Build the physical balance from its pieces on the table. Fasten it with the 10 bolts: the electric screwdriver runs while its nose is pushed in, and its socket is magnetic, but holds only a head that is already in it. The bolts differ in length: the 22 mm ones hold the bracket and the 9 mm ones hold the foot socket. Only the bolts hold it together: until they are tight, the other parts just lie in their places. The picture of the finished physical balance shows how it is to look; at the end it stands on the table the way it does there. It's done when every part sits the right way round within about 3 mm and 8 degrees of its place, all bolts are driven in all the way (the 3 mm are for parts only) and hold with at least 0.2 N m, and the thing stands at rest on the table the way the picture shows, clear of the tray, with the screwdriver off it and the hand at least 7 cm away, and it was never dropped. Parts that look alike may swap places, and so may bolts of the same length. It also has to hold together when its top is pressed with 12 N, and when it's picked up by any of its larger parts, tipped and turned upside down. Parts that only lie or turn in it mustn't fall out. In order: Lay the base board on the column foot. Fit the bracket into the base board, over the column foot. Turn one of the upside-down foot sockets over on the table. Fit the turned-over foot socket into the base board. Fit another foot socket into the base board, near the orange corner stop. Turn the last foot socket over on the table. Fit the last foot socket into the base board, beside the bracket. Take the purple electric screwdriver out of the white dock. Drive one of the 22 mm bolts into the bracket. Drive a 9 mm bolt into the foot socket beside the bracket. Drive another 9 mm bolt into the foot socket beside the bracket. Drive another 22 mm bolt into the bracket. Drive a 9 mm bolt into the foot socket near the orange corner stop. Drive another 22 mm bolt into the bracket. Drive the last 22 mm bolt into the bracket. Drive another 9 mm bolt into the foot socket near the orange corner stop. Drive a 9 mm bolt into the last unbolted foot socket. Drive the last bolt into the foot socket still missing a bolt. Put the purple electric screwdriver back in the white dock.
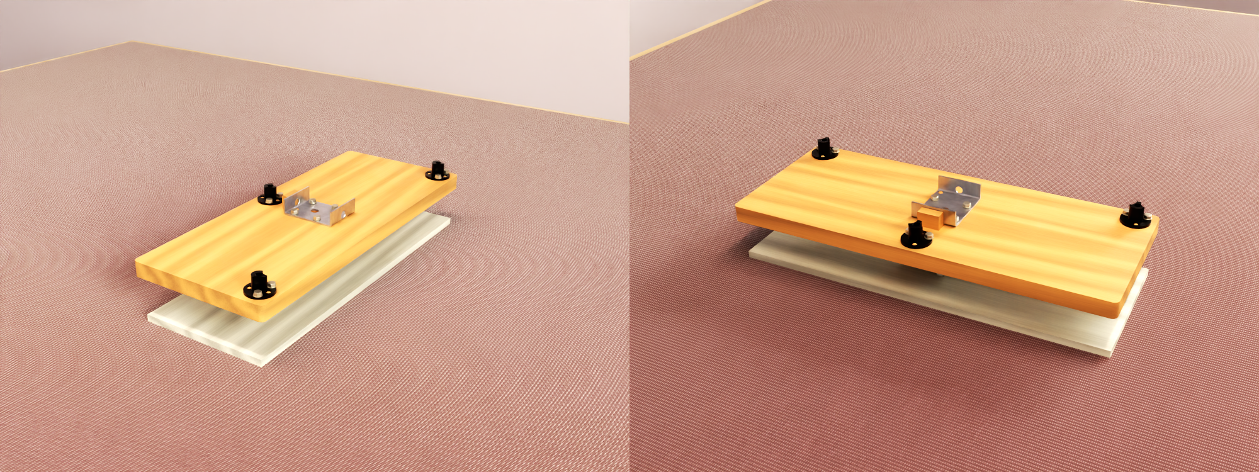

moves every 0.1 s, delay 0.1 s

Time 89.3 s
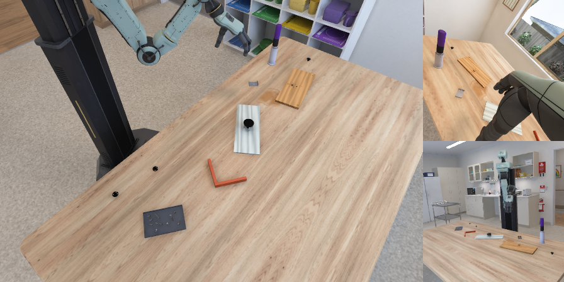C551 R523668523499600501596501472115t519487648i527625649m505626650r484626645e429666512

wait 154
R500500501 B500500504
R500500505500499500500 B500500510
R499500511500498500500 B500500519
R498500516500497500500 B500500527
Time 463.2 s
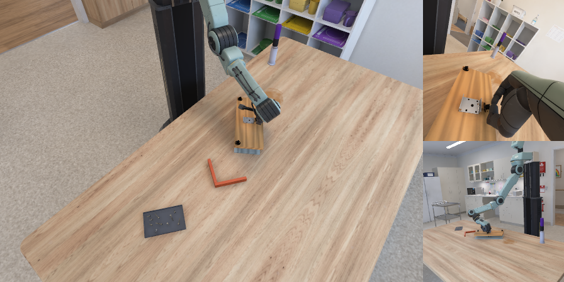C551 R555717457495599516543488589000t522546629i525566630m508552587r487548578e510642492

R498497502495493491500t500496500i499505500
R499497502494491489500t500498500i500502500m499500502
R499498502493490489500t500495500i499505500
R499498502493491489500t500498500i500501500
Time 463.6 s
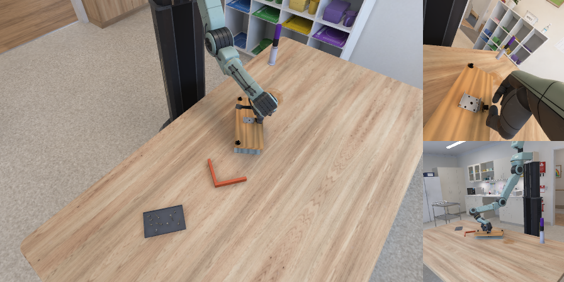C551 R555715458509599507529491595001t522542628i524571630m508552589r487548579e507647498

R498498501493491489500t500496500i499504500
R498498501494490489500t500499500i500501500
R498499502494490489500t500495500i499505500
R499499502494491490500
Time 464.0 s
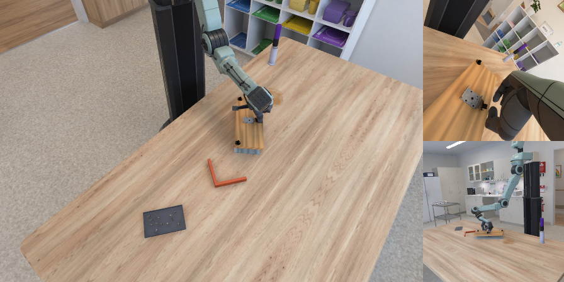C551 R555714458526597500514497599005t522539628i524574630m507552589r487548579e503651504

R499500501496495494500
R500500500
hold
hold
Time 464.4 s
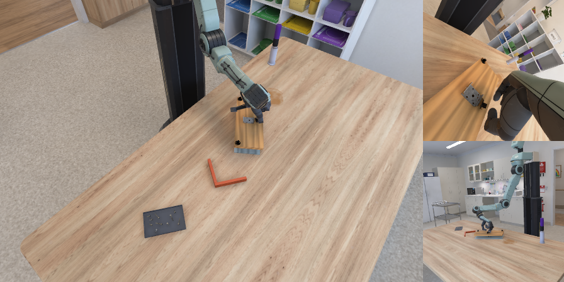C551 R555714458531595497509500600010t522535628i523577630m507552589r487548579e501652505

hold
hold
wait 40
R498502500500501498500
R495508501500504494500
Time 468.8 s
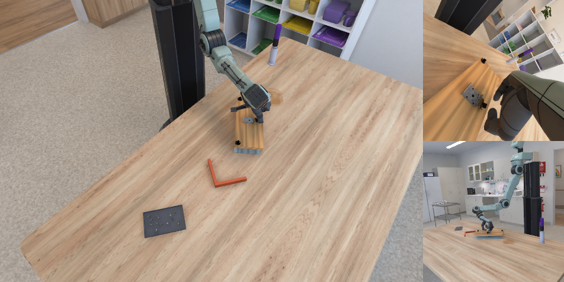C551 R555714458531595497510499600010t522535628i523577630m507552589r487548579e501653506

R494512501499505492500
R496510501499503495500
R498508500500501498500
R501507499
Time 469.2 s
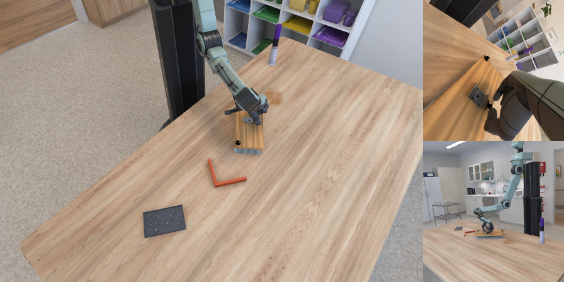C551 R554719458539592495515499599010t522535628i523577630m507552589r487548579e498654508

R502505500
R501502500
hold
hold
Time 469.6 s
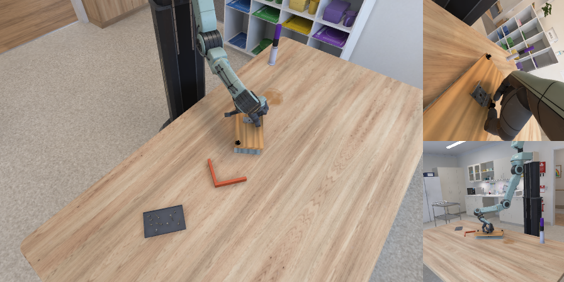C551 R554720458539592495515499599010t522535628i523577630m507552589r487548579e498654508

hold
hold
hold
hold
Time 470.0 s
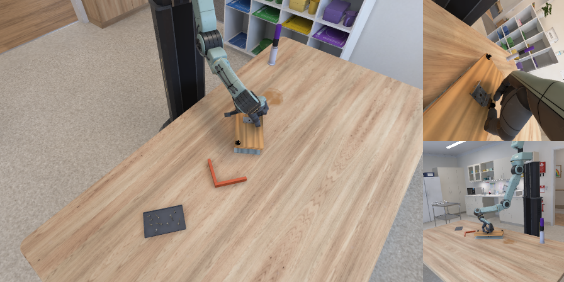C551 R554720458539592495515499599010t522535628i523577630m507552589r487548579e498654508

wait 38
Rt500502500i500498500
Rt500505500i500495500
hold
Ri501495500
Ri501495500
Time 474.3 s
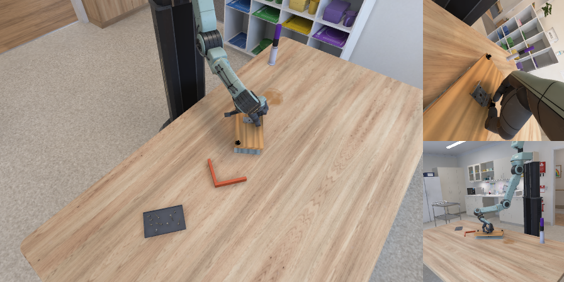C551 R554720458539592495515499599004t522540628i524573631m507552589r487548579e498654508

Ri501495500
Rt500502500i500495500
Rt500503500i500495500
Rt500504500i500495500
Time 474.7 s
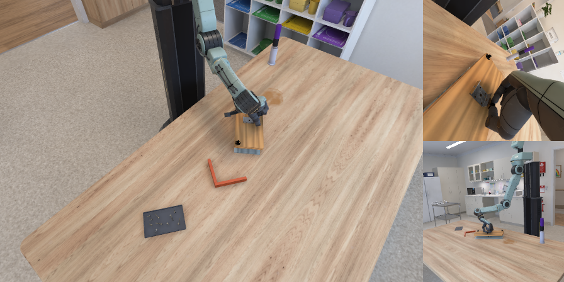C551 R554720458539592495515499599000t522541629i525568631m507552589r487548579e498654508

Rt500500499i500499499
Ri500499498m500500498r500501498
Rm500500497r500501497
Rt500502500i500498499
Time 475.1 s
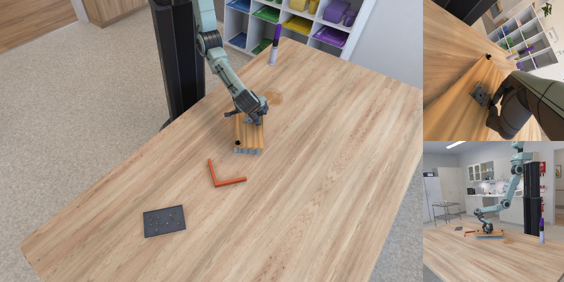C551 R554720458539592495515499599000t522541628i525567630m508552588r487549578e498654508

Ri500498500m500500498r500500498
hold
Rt501502500m500500499
Rt501502499
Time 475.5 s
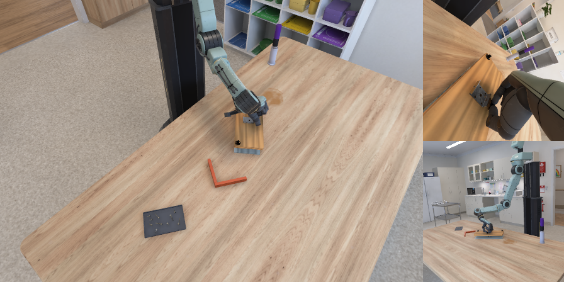C551 R554720458539592495515499599000t522542629i525566631m508552586r487549576e498654508

hold
hold
hold
hold
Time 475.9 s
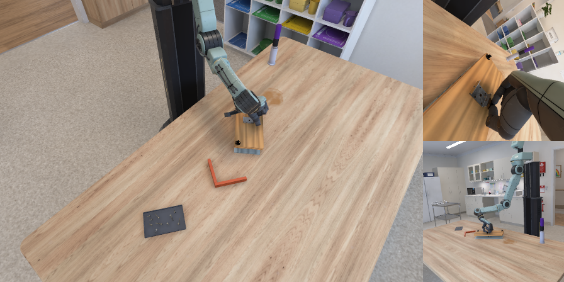C551 R554720458539592495515499599000t522542629i525566631m508552585r487549576e498654508

hold
Rm500500499
hold
hold
hold
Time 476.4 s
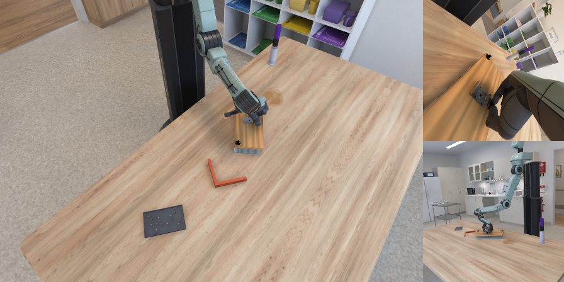C551 R554720458539592495515499599000t522542629i525566631m508552585r487549576e498654508

hold
hold
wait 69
R501500500
R502498500
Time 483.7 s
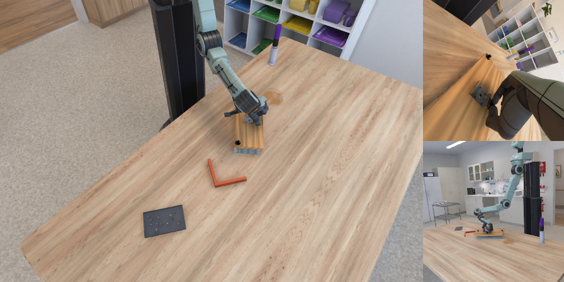C551 R554720458539592495515499599000t522542629i525566631m508552585r487549576e498654508

R503497500
R502497500t500502499
R503496500
R505495499
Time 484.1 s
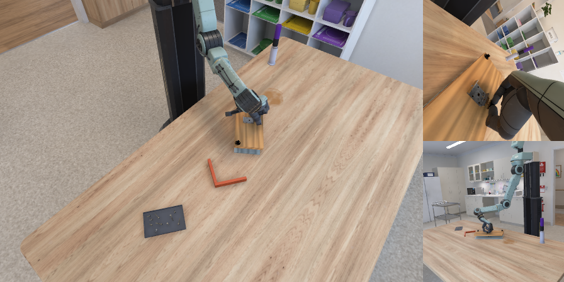C551 R556719458539592495515499599000t522542628i525566631m508552584r487549576e498654508

R506494499
R505495500
R504497500500500499500
hold
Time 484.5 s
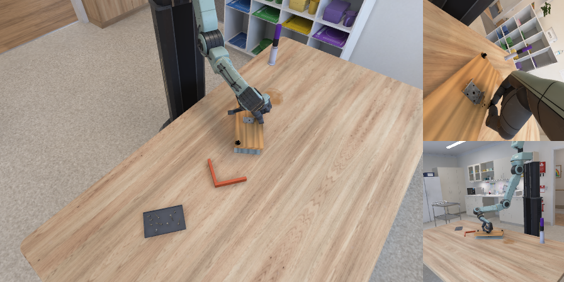C551 R558717458539592495515499599000t522542628i525566631m508552584r487549576e499654507

hold
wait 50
R500499501
R503496503499501499500
R507492507499503498500
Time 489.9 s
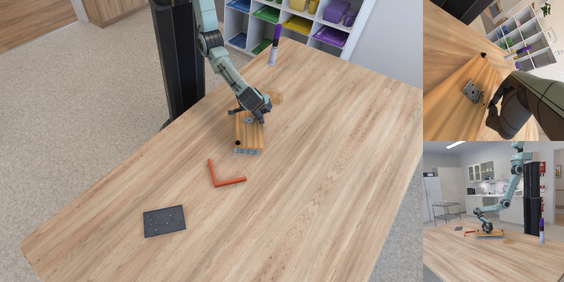C551 R558716458540592495515499599000t522542628i525566631m508552584r487549576e499654508

R511489510498504497500
R513488512498505496500
R516490515497506494500
R518494518497507493500
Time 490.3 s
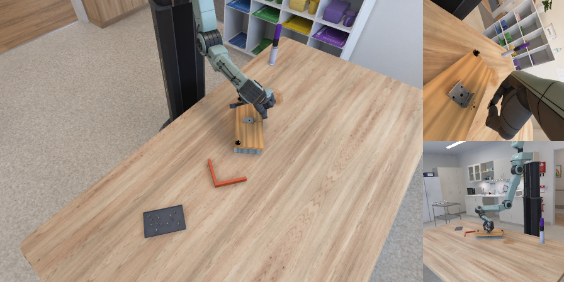C551 R563712463544589489522501598000t522542628i525566631m508552584r487549576e497657516

R521500521497508493500
R523505522496509492500
R523508524495509491500
R522509524495509491500
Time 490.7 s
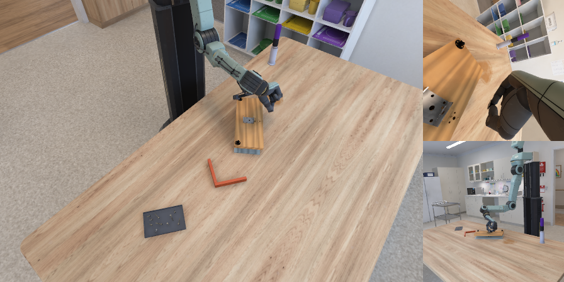C551 R573712472551583478534503594000t522542628i525566631m508552584r487549576e492661529

R523509524496509491500
R523508525496509491500
R523508524495509491500
R524508524495510491500
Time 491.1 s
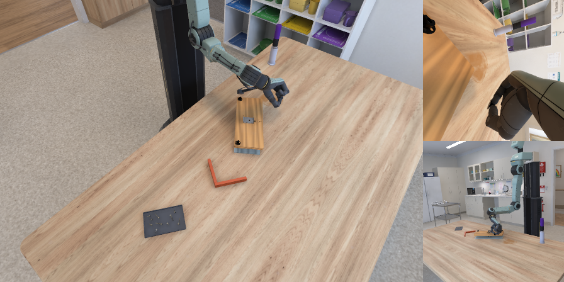C551 R584715482556575466548504588000t522542628i525566631m508552584r487549576e485663541

R524506524496510491500
R524505524496509491500
R523505523495508491500
R522506523495508491500
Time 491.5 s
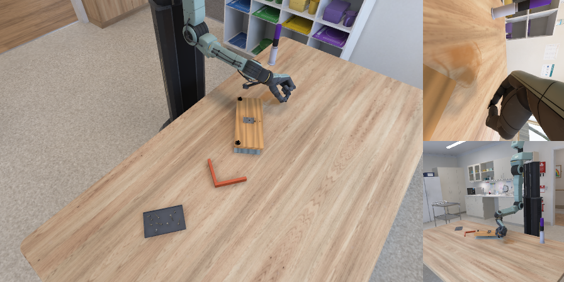C551 R594718492559566453561503579000t522542628i525566631m508552584r487549576e479663548

R519511519496507493500
R514516514498505495500
R510518510498504496500
R508517509498503496500
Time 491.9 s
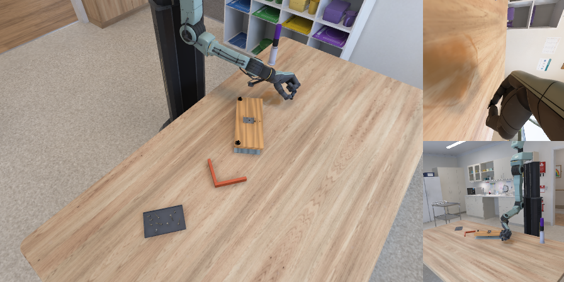C551 R602723499559558444569501572000t522543628i525566631m508552584r487549576e478663548

R507515508498503497500
R506513507499502497500
R504511505499501498500
R502509501
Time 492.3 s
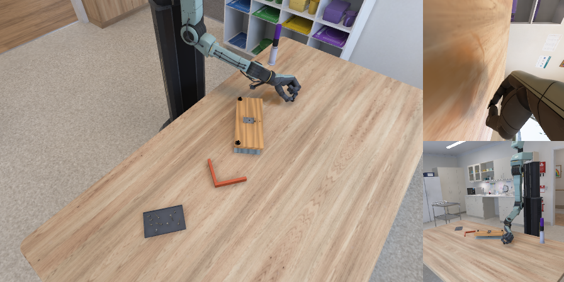C551 R605729502559554440572499569000t522543628i525566631m508552584r487549576e479663547

R501507500
R500507500
R500505500
hold
